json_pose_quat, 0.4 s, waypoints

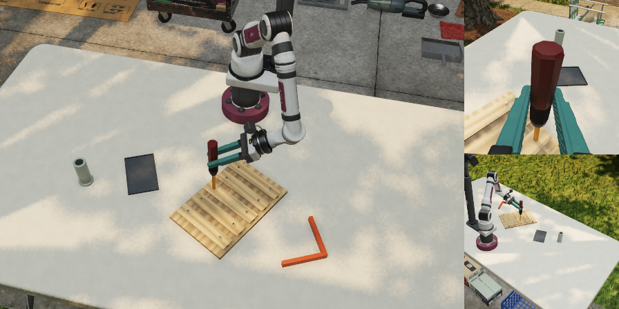R 392 -17 172, 25 -87 -43, -96 -28 1, 28. Camera 1216 227 1241, -62 -14 -77, -23 97 1
{"arm": {"position": [0.392, -0.017, 0.172], "rotation": [0.324, 0.677, -0.507, 0.425], "gripper": 0.028}}

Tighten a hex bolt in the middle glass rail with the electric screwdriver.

{"arm": {"position": [0.392, -0.017, 0.170], "rotation": [0.323, 0.676, -0.508, 0.426], "gripper": 0.000}}
